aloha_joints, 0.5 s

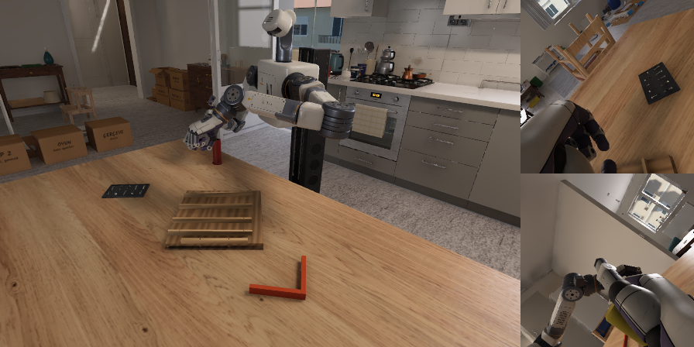R joints 9 34 -36 127 124 -28 8, 340 29 237, -45 87 21, 89 40 21, 0, tips 66 95 80, 22 61 94, 5 55 90, -12 52 85, -30 54 80. L joints 75 75 -71 125 58 -63 48, 524 283 185, 15 -3 -99, -98 14 -15, 3, tips 18 -34 106, 18 -60 108, 6 -44 75, -10 -40 66, -21 -39 59. Torso joints 607. Base. Camera 750 1241 564, -39 -81 -43, -90 43 1
[1.313, 1.309, -1.234, 2.190, 1.006, -1.092, 0.839, 0.03, 0.018, -0.034, 0.106, 0.018, -0.060, 0.108, 0.006, -0.044, 0.075, -0.010, -0.040, 0.066, -0.021, -0.039, 0.059, 0.161, 0.595, -0.625, 2.224, 2.160, -0.481, 0.144, 0.00, 0.066, 0.095, 0.080, 0.022, 0.061, 0.094, 0.005, 0.055, 0.090, -0.012, 0.052, 0.085, -0.030, 0.054, 0.080, 0.607, 0.000, 0.000, 0.000]

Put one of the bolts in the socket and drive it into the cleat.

[1.296, 1.014, -1.273, 1.969, 0.876, -1.203, 0.943, 0.03, 0.017, -0.034, 0.106, 0.018, -0.060, 0.107, 0.006, -0.044, 0.075, -0.010, -0.040, 0.066, -0.021, -0.039, 0.059, 0.441, 0.728, -0.677, 2.316, 2.129, -0.285, 0.483, 0.00, 0.065, 0.095, 0.081, 0.022, 0.058, 0.090, 0.005, 0.054, 0.085, -0.012, 0.049, 0.081, -0.029, 0.053, 0.079, 0.607, 0.000, 0.000, 0.000]
